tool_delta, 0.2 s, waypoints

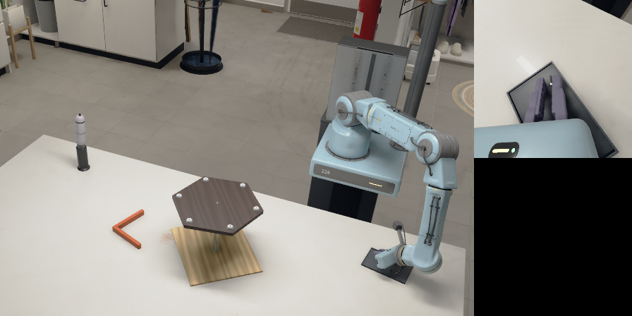R 549 1245 1344, -43 57 70, 85 0 53, 12. Base. Camera 1266, 3 56 83, 100 -6 0

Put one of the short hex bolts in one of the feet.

R497500502499500501500 B500501500
